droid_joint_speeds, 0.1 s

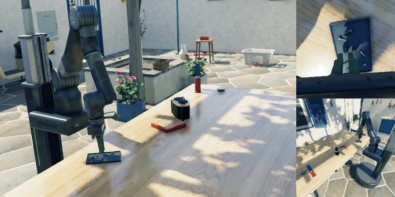R joints 22 49 99 7 30 -60, 453 -214 796, 6 4 -100, 54 -84 0, 12. Torso joints 455. Base. Camera 1391 -1274 1441, -52 80 -29, 85 53 -5

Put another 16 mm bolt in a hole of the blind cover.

[0.01, 0.01, 0.01, 0.00, -0.01, -0.01, 0.89, 0.000, 0.000, 0.000, 0.00]
